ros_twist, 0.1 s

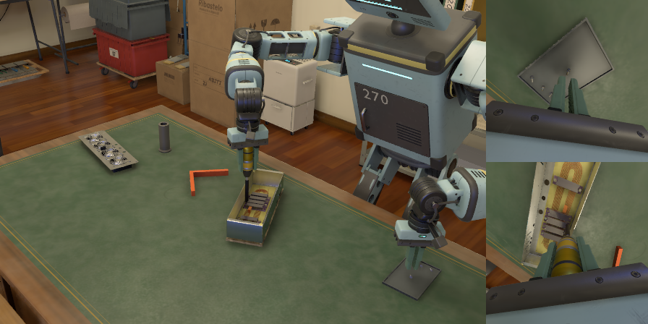R 561 -182 149, 1 3 -100, 89 -46 -1, 32. L 475 334 39, 1 -1 -100, 70 -71 1, 7. Base. Camera 1550 775 918, -62 -62 -48, -71 70 2

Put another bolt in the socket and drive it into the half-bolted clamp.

right_twist: {linear: {x: -0.014, y: -0.011, z: 0.000}, angular: {x: 0.00, y: 0.00, z: 0.00}}
right_gripper: {position: 0.000}
left_twist: {linear: {x: 0.000, y: 0.000, z: 0.000}, angular: {x: 0.00, y: 0.00, z: 0.00}}
left_gripper: {position: 0.009}
cmd_vel: {linear: {x: 0.000, y: 0.000}, angular: {z: 0.00}}
